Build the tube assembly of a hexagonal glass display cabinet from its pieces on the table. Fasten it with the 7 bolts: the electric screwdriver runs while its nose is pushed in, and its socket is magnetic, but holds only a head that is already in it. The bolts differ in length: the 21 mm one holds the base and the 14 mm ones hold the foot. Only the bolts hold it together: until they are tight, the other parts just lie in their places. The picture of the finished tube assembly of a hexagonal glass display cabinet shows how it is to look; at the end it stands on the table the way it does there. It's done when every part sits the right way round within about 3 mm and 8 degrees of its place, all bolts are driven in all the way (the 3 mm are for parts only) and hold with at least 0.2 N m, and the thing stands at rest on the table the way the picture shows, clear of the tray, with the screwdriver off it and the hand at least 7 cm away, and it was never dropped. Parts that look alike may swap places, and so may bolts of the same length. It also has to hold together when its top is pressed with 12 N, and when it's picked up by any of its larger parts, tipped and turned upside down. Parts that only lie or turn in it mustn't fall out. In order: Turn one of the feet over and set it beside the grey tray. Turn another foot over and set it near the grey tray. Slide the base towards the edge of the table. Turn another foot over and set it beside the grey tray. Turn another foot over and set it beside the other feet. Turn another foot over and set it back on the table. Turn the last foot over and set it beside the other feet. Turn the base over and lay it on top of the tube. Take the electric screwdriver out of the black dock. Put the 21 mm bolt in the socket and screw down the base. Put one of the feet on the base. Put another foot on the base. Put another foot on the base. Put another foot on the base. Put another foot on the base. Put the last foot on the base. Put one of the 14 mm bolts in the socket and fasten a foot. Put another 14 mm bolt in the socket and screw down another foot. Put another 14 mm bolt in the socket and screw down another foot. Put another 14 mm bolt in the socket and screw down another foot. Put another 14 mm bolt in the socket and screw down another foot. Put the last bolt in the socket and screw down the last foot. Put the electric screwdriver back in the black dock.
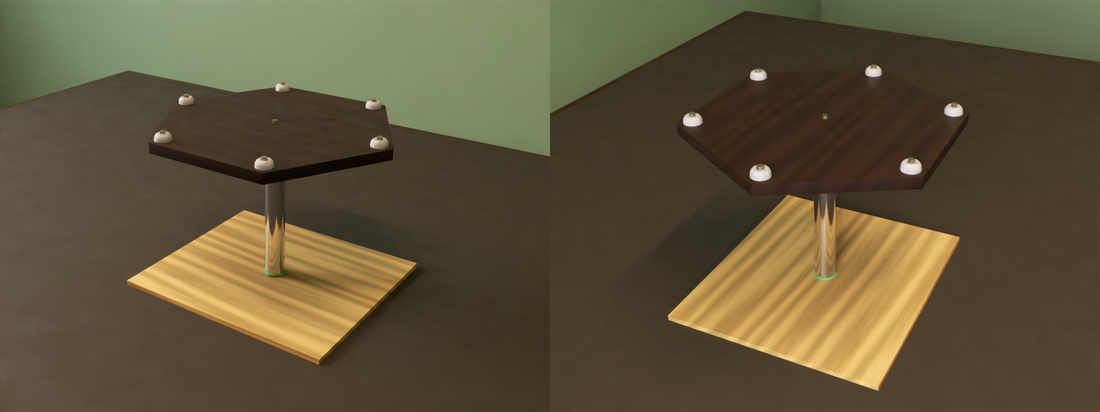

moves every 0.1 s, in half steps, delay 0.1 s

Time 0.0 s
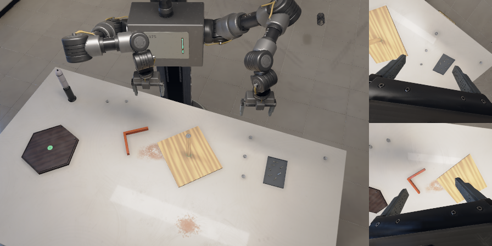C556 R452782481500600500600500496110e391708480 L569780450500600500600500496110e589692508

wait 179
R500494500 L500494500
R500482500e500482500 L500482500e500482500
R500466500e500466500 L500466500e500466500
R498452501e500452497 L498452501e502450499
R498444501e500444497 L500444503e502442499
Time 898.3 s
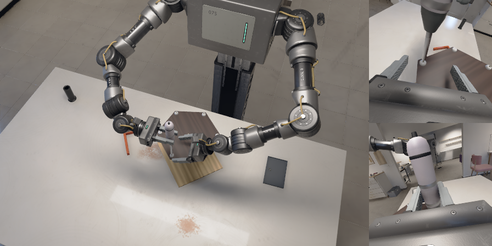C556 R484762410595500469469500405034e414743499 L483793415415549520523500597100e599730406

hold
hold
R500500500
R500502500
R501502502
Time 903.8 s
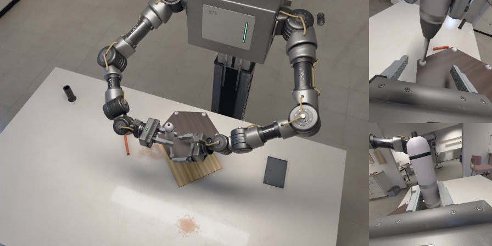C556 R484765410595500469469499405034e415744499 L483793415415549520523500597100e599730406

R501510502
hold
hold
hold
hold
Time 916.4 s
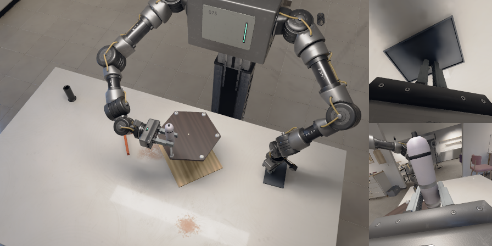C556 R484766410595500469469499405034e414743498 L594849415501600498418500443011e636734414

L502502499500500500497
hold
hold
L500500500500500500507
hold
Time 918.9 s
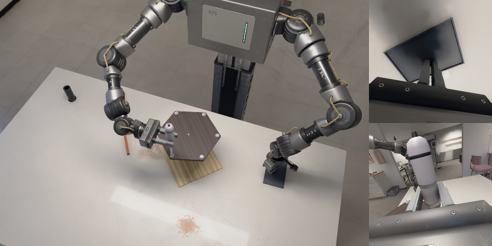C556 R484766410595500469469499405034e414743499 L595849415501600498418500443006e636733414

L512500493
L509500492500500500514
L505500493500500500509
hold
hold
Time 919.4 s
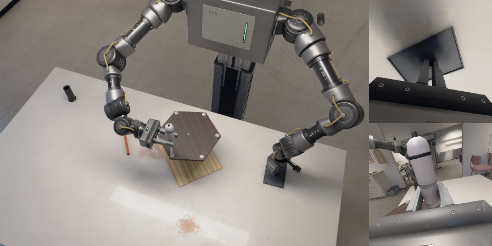C556 R484766410595500469469499405034e414743498 L598849413501600498418500443009e638733414

hold
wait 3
L498498501500500500507
L500492503
L496488508
L493488513
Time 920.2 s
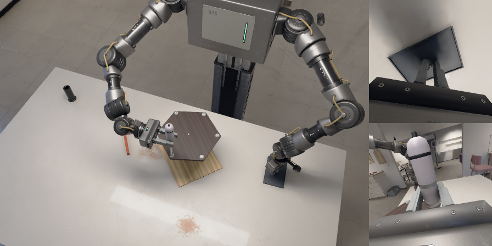C556 R484766410595500469469499405034e414743498 L598848413501600498418500443021e638732414

L490490516
L490494516
L492496509
L497500505
L498500501
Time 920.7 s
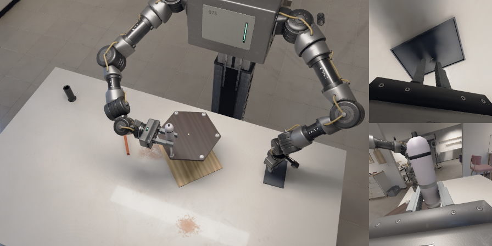C556 R484766410595500469469499405034e414743499 L596846417501600498418500443022e638732414

hold
hold
hold
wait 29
L500500500502502499497
L500502500502508499500
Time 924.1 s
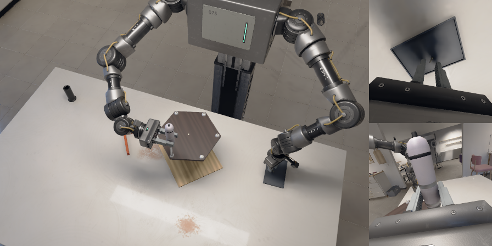C556 R484766410595500469469499405034e414743499 L596846417501600498418500443022e638732414

L500502500500514500500
L500502500500520500497
L500502500500520500500
L500506500500514500497
L500508500
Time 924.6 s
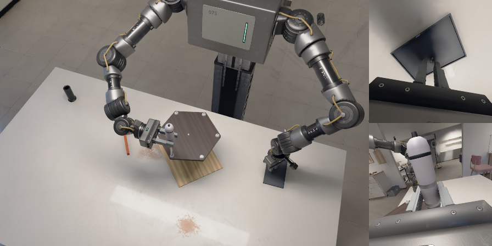C556 R484766410595500469469499405034e414743498 L596846417501600498412500453016e638732414

L500510500500502500497
L499510498
L499510498
L499508498
L500508500
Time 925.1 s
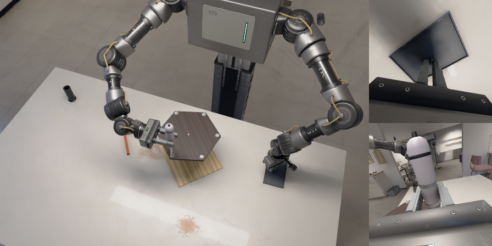C556 R484766410595500469469499405034e414743498 L596849417501600498410500456010e637733414

L500508500
L500500500
hold
hold
hold
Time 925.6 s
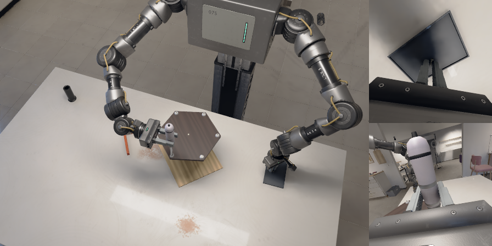C556 R484766410595500469469499405034e414743498 L596849417501600498410500455010e637734414

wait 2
L499500498500500500497
hold
L500500500500500500507
L500500500500500500507
L500502500500500500497
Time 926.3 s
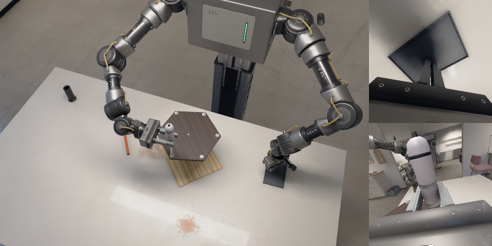C556 R484766410595500469469499405034e414743498 L596849417501600498410500456004e637734414

L499502498500500500497
hold
L500500500
hold
hold
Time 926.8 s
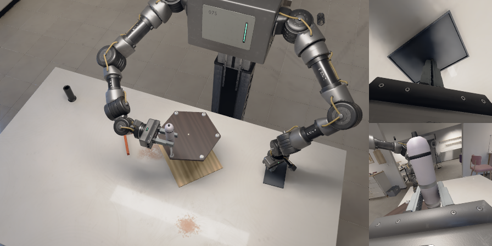C556 R484766410595500469469499405034e414743498 L596849417501600498410500456002e637734414

hold
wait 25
R500510500 L499498498
R502508499 L500494500
R502506499 L500482500
R502502499500498500500 L497470500501502502500
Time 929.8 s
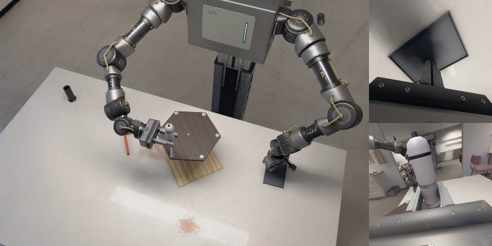C556 R484766410595500469469499405034e414743498 L596849417501600498410500456002e637733414

R500500500500496500500 L491460502499508506500
R500498500500494500500 L488458507499514511500
R500496500500494500500 L479460515498526520500
R501492502500494500500 L468464521494540528500
R501482502 L462466526491548533500
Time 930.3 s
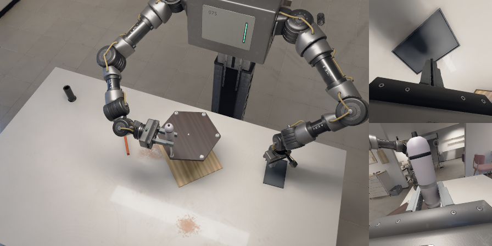C556 R484765410596500472472500404034e415742497 L593840419494600498407493465002e643728415

R503468503 L460468527488550536500
R513456510 L459468528485550538500e552492533
R528450519 L455466531480552539500
R548448528 L458466531477550539500
R566446537 L458466531475548539500
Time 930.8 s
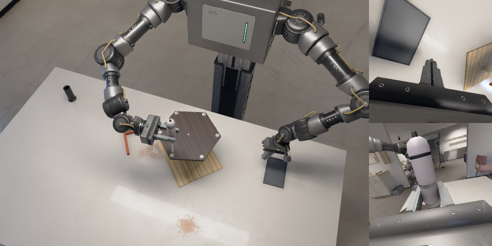C556 R487758412596500473473500404034e413739498 L583831425463593496407464508002e656725422

R578450545500502500500 L459464528472546538500
R581456550 L457462530467546539500
R584466550499502498500 L458462531465542539500
R590472548499502498500 L458462531463540537500
R592480547 L461464529462536536500
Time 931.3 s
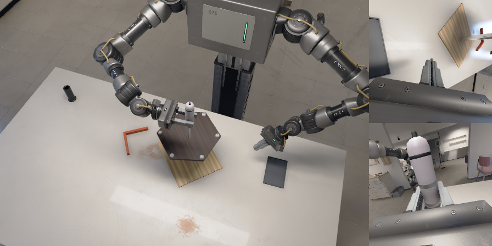C556 R506747422596500472472499404034e411742502 L572822433434575496435446553002e665728430

R592486547500502500500 L461464529459534535500
R593498551 L461464529455530536500
R596508559 L461460531452530539500e493532508
R597518560499502498500 L461460531451526537500
R596528556 L463460530451522537500
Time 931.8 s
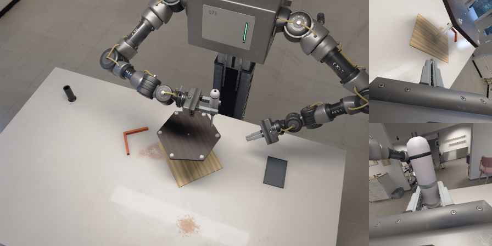C556 R529745434596501470470499404034e417750500 L562813440413550496471457586002e666734434

R590534548502502499500 L463462530452518536500
R577534541 L464460529452516533500
R558528530 L463460525459512528500
R536522522 L464460516468508521500
R517514512 L466462509480504514500
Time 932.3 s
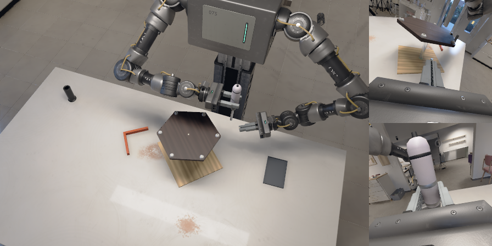C556 R550753445595500469469500405034e430762498 L553803447402521496494491599002e663743436

L468464502491502508500
R501500502 L474474500e486498486
L480482498
L489492499
hold
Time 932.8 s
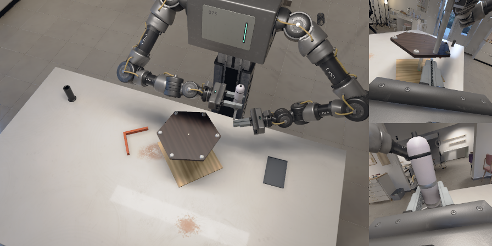C556 R552755447595500469469500405034e432764499 L546795448401514496496499600002e659745433

hold
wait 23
L501498502
L504494505
L503490507
L502488506
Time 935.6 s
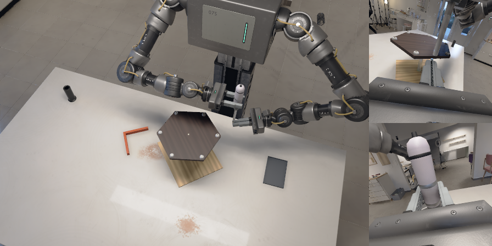C556 R552755447595500469469500405034e432764499 L546795448401514496496499600002e659744433

L501488502
L500490500
L500492500
L498492501
L498492501
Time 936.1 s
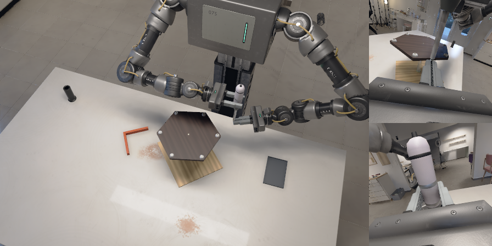C556 R552755447595500469469500405034e432764499 L546792449401514496496499600002e661743434

L500494500
L500492500
R500500500500502500500 L500492500
L498490501
L500490500
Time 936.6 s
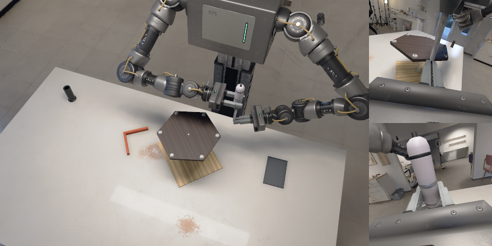C556 R553754447595500469469500405034e432764499 L546791449401515496496499600002e661742433

L500490500
L498492501
L498492501500500503500
hold
L498494501501500507500
